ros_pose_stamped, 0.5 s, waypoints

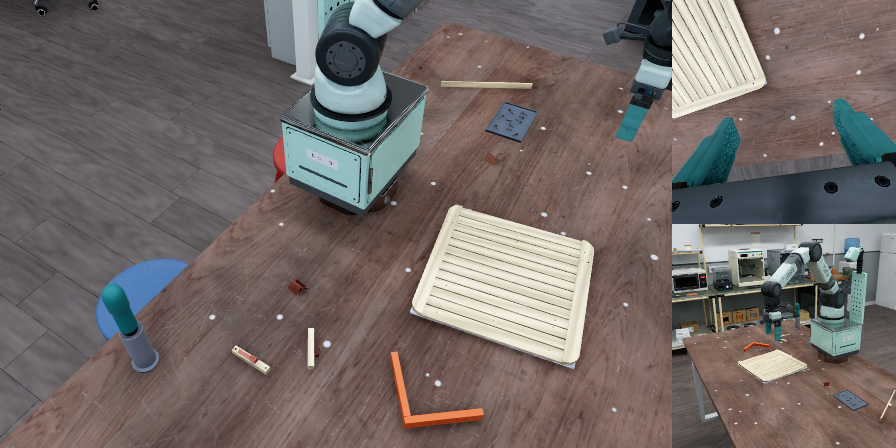R 489 154 294, -1 -1 -100, -1 100 -1, 94. Camera 485 -836 903, -37 57 -73, 84 54 0
pose: {position: {x: 0.4887, y: 0.1536, z: 0.2941}, orientation: {x: 0.005, y: -1.000, z: 0.003, w: 0.003}}
gripper: {position: 0.0940}

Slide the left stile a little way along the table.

pose: {position: {x: 0.3609, y: 0.0274, z: 0.2062}, orientation: {x: 0.044, y: -0.995, z: 0.015, w: 0.088}}
